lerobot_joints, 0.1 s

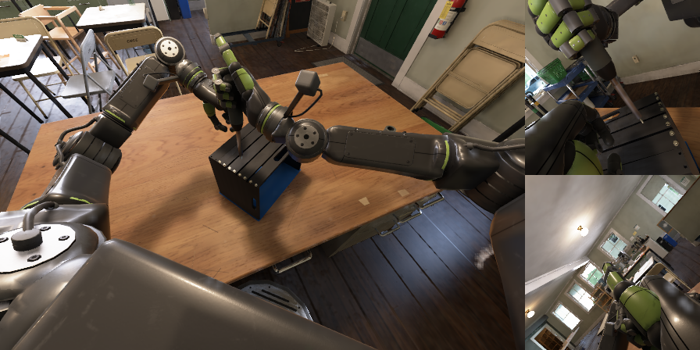R joints 87 10 -94 105 143 26 27, 373 255 425, -36 93 11, 93 34 17, 0, tips 64 95 80, 22 34 63, 6 32 58, -12 29 54, -28 41 70. L joints 55 51 -34 81 118 -98 -62, 451 253 245, -12 -29 -95, 5 95 -30, 2, tips 18 -34 107, 18 -60 108, 6 -43 74, -10 -41 66, -21 -39 59. Torso joints 410. Base. Camera 93 27 610, 56 20 -81, 35 -94 0
{"right_j1.pos": 87.0, "right_j2.pos": 9.5, "right_j3.pos": -93.6, "right_j4.pos": 105.4, "right_j5.pos": 142.7, "right_j6.pos": 26.4, "right_j7.pos": 27.4, "right_grip.pos": 0, "right_thumb_x.pos": 64.4, "right_thumb_y.pos": 95.0, "right_thumb_z.pos": 80.0, "right_index_x.pos": 21.7, "right_index_y.pos": 33.8, "right_index_z.pos": 62.9, "right_middle_x.pos": 5.6, "right_middle_y.pos": 31.6, "right_middle_z.pos": 58.4, "right_ring_x.pos": -11.6, "right_ring_y.pos": 28.9, "right_ring_z.pos": 53.8, "right_little_x.pos": -28.1, "right_little_y.pos": 41.5, "right_little_z.pos": 70.1, "left_j1.pos": 54.6, "left_j2.pos": 50.9, "left_j3.pos": -34.1, "left_j4.pos": 81.2, "left_j5.pos": 118.0, "left_j6.pos": -97.8, "left_j7.pos": -62.5, "left_grip.pos": 2, "left_thumb_x.pos": 17.7, "left_thumb_y.pos": -34.5, "left_thumb_z.pos": 106.7, "left_index_x.pos": 18.3, "left_index_y.pos": -59.9, "left_index_z.pos": 107.7, "left_middle_x.pos": 6.3, "left_middle_y.pos": -43.0, "left_middle_z.pos": 73.6, "left_ring_x.pos": -10.2, "left_ring_y.pos": -40.7, "left_ring_z.pos": 65.9, "left_little_x.pos": -21.4, "left_little_y.pos": -39.3, "left_little_z.pos": 59.1, "t1.pos": 410.2, "forward.pos": 0.0, "left.pos": 0.0, "turn_left.pos": 0.0}

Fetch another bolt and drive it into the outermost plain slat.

{"right_j1.pos": 88.9, "right_j2.pos": 3.3, "right_j3.pos": -94.3, "right_j4.pos": 101.0, "right_j5.pos": 145.5, "right_j6.pos": 27.7, "right_j7.pos": 26.6, "right_grip.pos": 0, "right_thumb_x.pos": 63.9, "right_thumb_y.pos": 95.2, "right_thumb_z.pos": 80.0, "right_index_x.pos": 21.7, "right_index_y.pos": 35.7, "right_index_z.pos": 61.7, "right_middle_x.pos": 5.4, "right_middle_y.pos": 35.3, "right_middle_z.pos": 56.1, "right_ring_x.pos": -12.0, "right_ring_y.pos": 31.8, "right_ring_z.pos": 49.9, "right_little_x.pos": -28.2, "right_little_y.pos": 41.3, "right_little_z.pos": 68.2, "left_j1.pos": 53.8, "left_j2.pos": 53.1, "left_j3.pos": -32.9, "left_j4.pos": 80.0, "left_j5.pos": 119.0, "left_j6.pos": -100.0, "left_j7.pos": -64.8, "left_grip.pos": 2, "left_thumb_x.pos": 17.6, "left_thumb_y.pos": -34.6, "left_thumb_z.pos": 106.7, "left_index_x.pos": 18.3, "left_index_y.pos": -59.5, "left_index_z.pos": 107.5, "left_middle_x.pos": 6.2, "left_middle_y.pos": -43.1, "left_middle_z.pos": 73.9, "left_ring_x.pos": -10.2, "left_ring_y.pos": -40.8, "left_ring_z.pos": 65.9, "left_little_x.pos": -21.5, "left_little_y.pos": -39.8, "left_little_z.pos": 58.6, "t1.pos": 410.2, "forward.pos": 0.1, "left.pos": -0.1, "turn_left.pos": 0.0}
